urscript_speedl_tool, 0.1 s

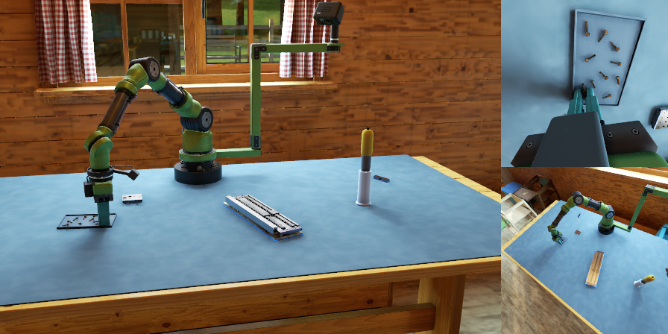R -407 555 1398, -2 100 6, -35 -6 94, 10. Camera 570, 0 28 96, 100 0 0

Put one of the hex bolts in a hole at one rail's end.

speedl(in_tool([0.000, 0.000, 0.000, 0.00, 0.00, 0.00]), a=5)
rq_move(254)
